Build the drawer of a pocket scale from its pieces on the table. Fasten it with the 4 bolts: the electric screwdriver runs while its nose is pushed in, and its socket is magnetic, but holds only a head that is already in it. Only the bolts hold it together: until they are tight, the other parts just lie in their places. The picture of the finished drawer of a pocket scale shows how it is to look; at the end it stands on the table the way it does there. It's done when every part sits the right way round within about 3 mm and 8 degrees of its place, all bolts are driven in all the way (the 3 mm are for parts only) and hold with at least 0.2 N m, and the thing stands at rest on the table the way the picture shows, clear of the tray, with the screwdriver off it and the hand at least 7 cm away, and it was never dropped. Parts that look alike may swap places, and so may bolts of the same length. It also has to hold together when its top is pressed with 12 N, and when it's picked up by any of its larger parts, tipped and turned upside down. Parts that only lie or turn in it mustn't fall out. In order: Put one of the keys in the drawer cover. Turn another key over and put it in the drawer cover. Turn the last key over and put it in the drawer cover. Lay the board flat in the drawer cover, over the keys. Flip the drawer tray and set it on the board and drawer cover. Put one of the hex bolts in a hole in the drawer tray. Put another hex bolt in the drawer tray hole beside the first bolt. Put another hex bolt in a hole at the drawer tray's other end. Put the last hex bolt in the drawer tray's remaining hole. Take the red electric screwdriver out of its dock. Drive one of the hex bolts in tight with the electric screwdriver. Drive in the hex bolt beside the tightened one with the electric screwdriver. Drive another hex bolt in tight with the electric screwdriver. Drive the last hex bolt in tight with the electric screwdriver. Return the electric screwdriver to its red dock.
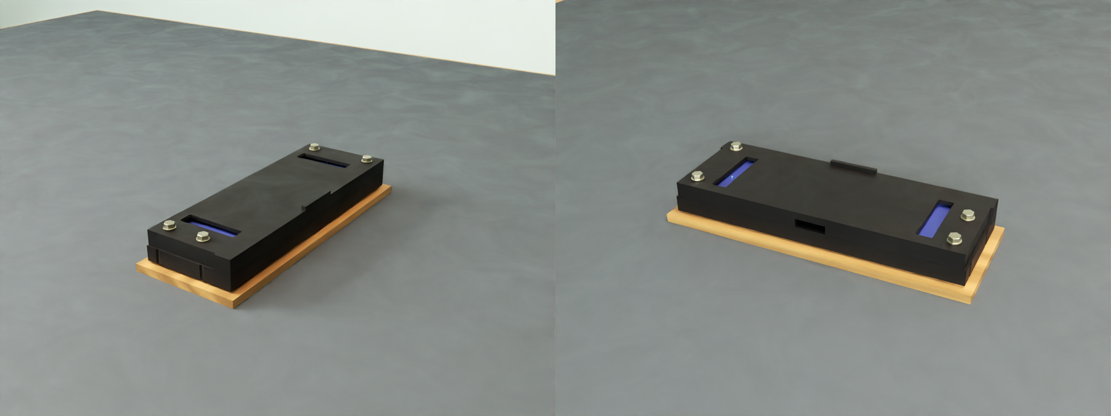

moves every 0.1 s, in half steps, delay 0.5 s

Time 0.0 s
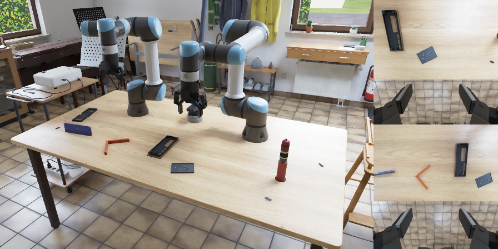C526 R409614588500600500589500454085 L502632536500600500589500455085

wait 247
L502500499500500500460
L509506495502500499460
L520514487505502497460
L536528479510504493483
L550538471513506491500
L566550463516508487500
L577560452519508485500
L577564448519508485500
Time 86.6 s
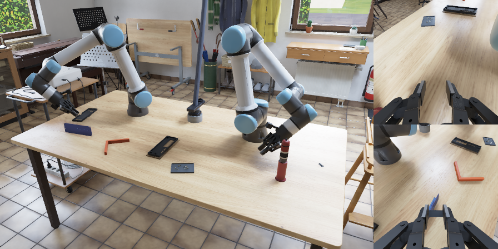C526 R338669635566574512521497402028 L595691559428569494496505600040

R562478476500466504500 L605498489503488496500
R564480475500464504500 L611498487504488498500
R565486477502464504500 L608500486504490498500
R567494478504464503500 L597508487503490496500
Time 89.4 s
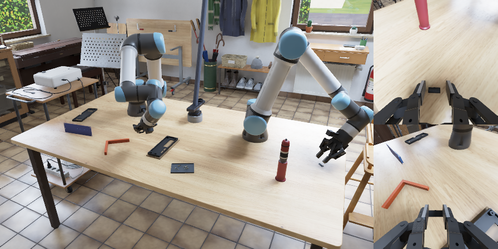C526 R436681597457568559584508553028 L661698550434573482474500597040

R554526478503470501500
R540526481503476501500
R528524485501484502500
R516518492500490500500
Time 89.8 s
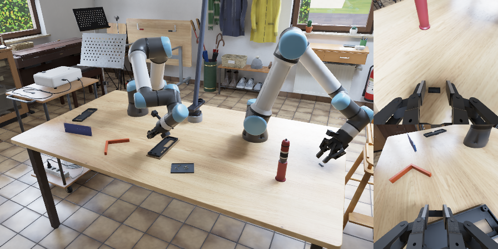C526 R452687591440566545564506577028 L661698550434573482474500597040

R507512496
R501506497
R500502500
hold
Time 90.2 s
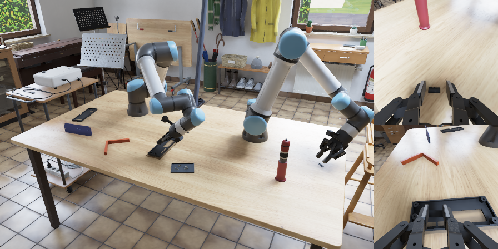C526 R462692586431564534548504588028 L661698550434573482474500597040

hold
hold
hold
hold
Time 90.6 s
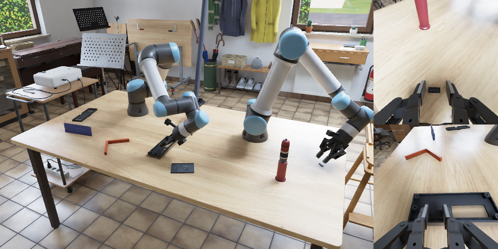C526 R465695585430564531544504590028 L661698550434573482474500597040

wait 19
R500504500
R500508500
R500512500
R500514500
R503516501
R503516501
R502514499
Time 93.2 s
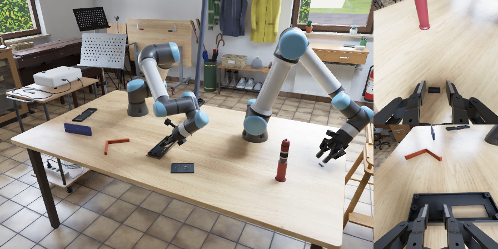C526 R465695585430564531544504590028 L661698550434573482474500597040

R500510500
R500506500
hold
hold
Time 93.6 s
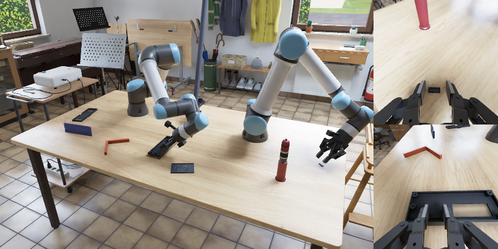C526 R465698585430564531544504590028 L661698550434573482474500597040

R500500500500500500515
hold
hold
hold
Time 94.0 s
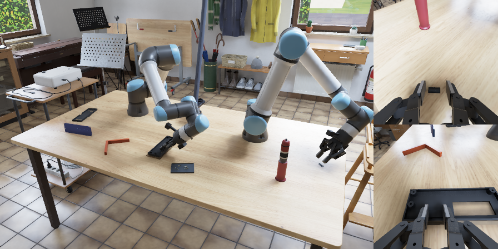C526 R465700585430564531544504590028 L661698550434573482474500597040

hold
hold
hold
hold
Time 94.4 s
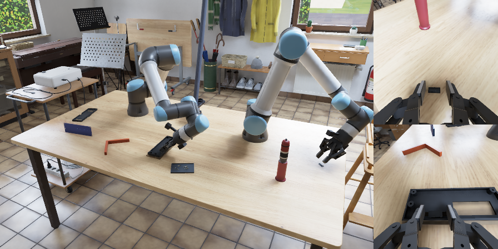C526 R465700585430564531544504590043 L661698550434573482474500597040

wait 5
R498500496498500501500
R497498495496500502500
R496498493
R494500489
R488502477
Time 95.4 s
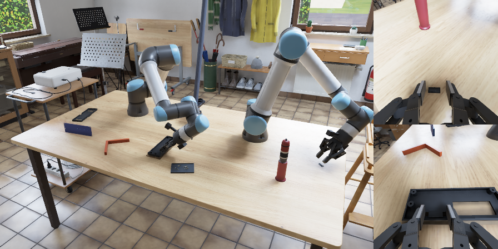C526 R465700585430564531544504590043 L661698550434573482474500597040

R485502467
R487500475
hold
R501494502
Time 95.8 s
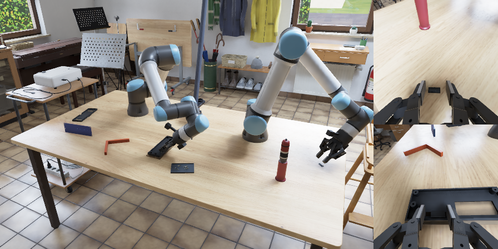C526 R464700583429564530544506590043 L661698550434573482474500597040

R504490503
R506480506
R505474509
R506472511
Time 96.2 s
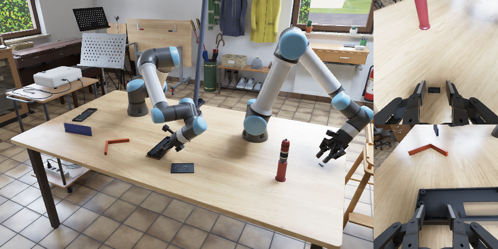C526 R462700579430564530544506590043 L661698550434573482474500597040

R506474511
R504478507
R502484504
hold
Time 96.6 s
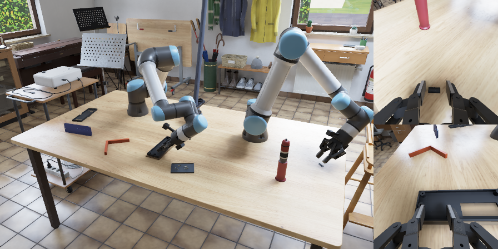C526 R463696580429564530544506590043 L661698550434573482474500597040

hold
hold
hold
hold
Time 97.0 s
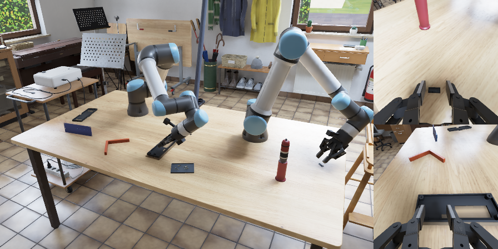C526 R463692582429564530544506590043 L661698550434573482474500597040

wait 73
L500500500500500500494
L499500498499500503500
L501500497498500505500
L502502499498500510500
L502504499496500514500
L501508497496502518500
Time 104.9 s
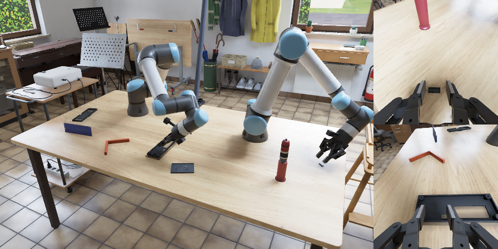C526 R463691582429564530544506590043 L661698550434573482474500597040

L501508497495502521500
L504508498494502523500
L504508500493500522500
L504510498496500518500
